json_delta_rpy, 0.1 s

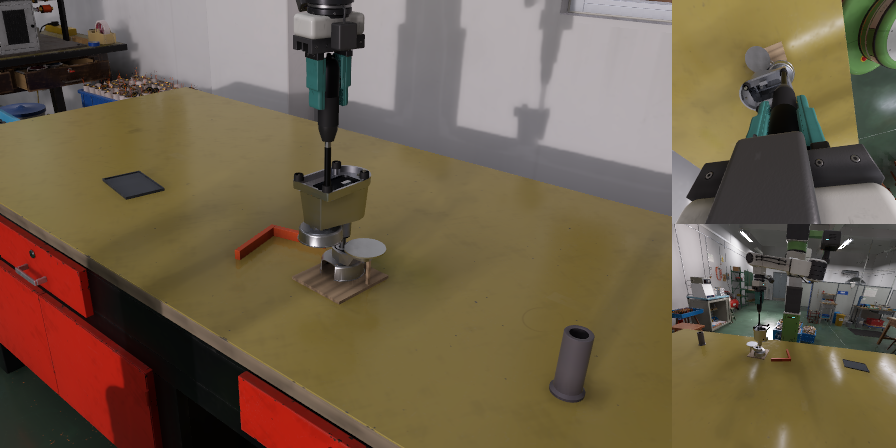R 578 -188 1106, 0 0 -100, -98 18 0, 33. Base. Camera -114 -842 1346, 67 61 -43, 68 -73 2

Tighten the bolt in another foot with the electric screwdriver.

{"arm": {"grip": 0.00}}
